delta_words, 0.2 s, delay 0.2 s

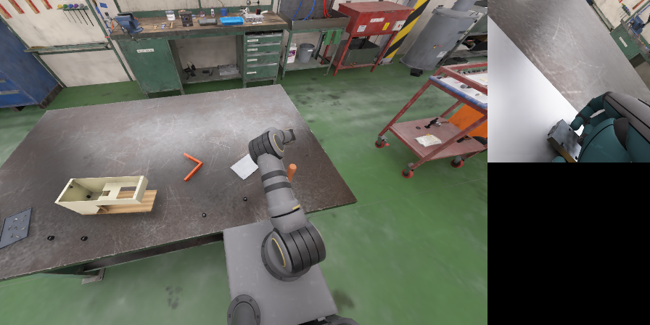R 121 725 611, 0 100 -1, -70 0 72, 22, tips 13 15 91, 14 64 91, 5 36 62. Base. Camera 1492, 0 81 59, 100 0 0

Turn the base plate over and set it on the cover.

R left 1 down 1 close 1t500500500i500500500m500500500
